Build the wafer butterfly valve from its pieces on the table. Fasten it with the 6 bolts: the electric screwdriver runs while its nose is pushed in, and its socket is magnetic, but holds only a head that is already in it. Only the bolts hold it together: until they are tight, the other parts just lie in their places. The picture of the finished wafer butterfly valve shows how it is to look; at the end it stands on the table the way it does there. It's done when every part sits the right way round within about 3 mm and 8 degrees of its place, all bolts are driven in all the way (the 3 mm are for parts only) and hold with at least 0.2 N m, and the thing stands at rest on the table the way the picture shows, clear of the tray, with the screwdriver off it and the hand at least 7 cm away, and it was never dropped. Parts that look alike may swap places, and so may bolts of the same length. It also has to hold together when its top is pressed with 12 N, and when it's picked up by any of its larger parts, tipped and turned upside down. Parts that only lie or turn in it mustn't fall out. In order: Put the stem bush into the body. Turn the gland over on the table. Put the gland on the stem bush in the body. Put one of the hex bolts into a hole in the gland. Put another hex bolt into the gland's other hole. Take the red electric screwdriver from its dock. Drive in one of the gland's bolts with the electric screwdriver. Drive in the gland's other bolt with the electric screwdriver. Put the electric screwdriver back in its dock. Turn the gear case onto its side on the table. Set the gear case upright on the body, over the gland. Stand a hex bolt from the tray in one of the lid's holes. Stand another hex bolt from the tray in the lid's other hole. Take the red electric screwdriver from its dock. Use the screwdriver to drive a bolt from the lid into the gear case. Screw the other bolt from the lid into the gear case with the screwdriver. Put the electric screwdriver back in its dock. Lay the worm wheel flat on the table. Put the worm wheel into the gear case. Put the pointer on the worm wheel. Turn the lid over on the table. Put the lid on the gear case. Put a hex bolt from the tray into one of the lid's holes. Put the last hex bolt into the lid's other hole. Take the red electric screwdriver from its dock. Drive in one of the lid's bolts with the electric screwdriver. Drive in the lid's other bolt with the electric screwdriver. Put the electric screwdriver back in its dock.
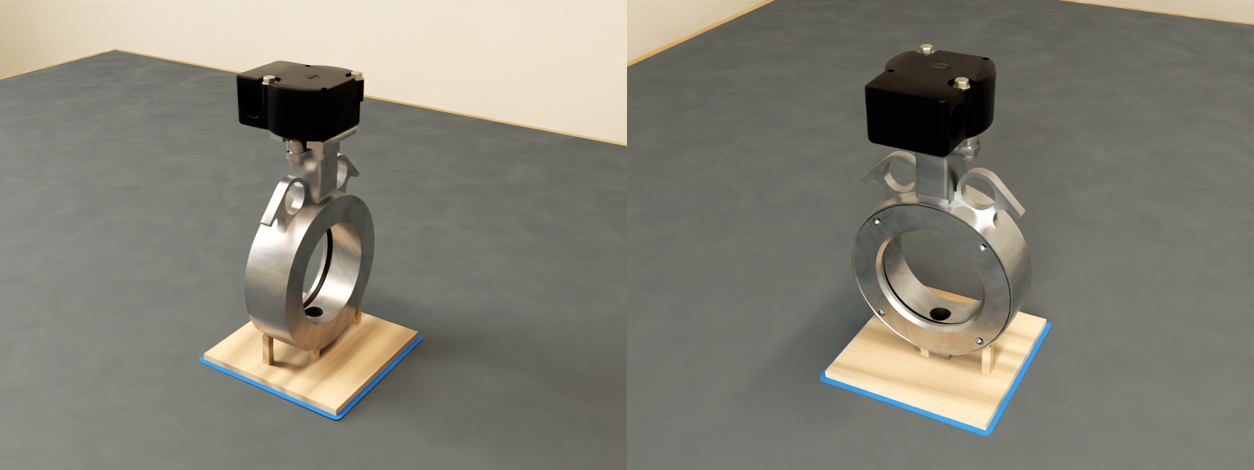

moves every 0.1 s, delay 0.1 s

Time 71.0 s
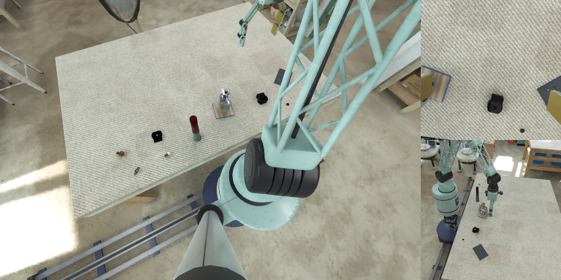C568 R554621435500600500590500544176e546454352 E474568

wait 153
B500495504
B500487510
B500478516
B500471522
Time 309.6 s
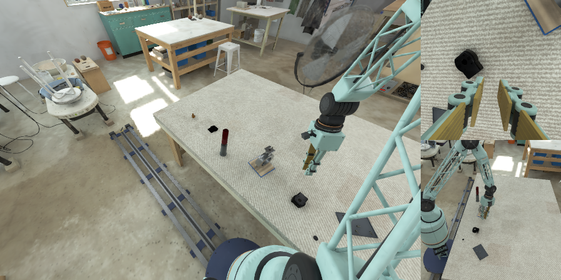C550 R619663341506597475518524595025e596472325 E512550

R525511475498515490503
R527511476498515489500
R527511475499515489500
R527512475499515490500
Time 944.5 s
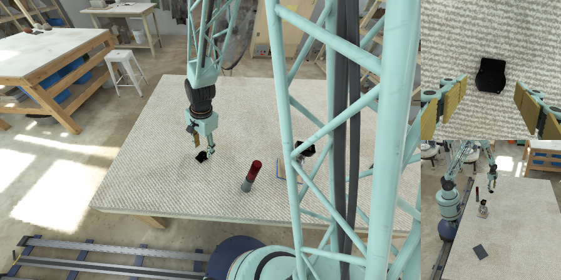C550 R488653366499600500427499568082e511465316 E512550

R500515500
R500512500
R500509500501500500500
R499506500
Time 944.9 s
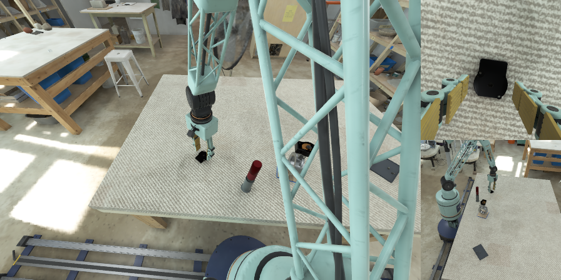C550 R488660366500600500427500568076e509469321 E512550

R500506500
R501505500
R500503499
R500502500
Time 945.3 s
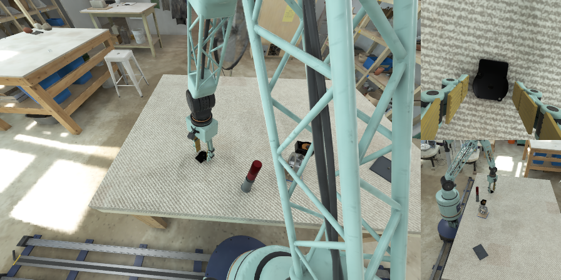C550 R488663366500600500427500568076e508470323 E512550

R500502500
hold
R500501500
R500501501
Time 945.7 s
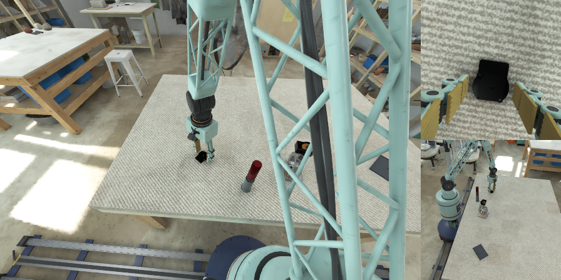C550 R488663365500600500427499568076e508471323 E512550

R500502501
hold
hold
hold
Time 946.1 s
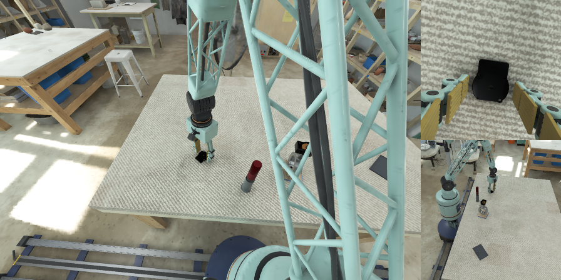C550 R488664366500600500427499568076e508471324 E512550

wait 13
R500500500500500500477
hold
hold
hold
hold
hold
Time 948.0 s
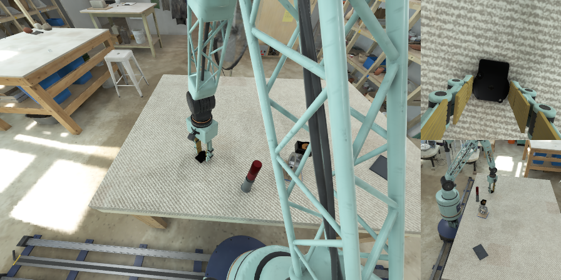C550 R488664366500600500427499568061e508471324 E512550

hold
hold
R500500500500500500490
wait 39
R500495500
R501486500
R505475503501501500500
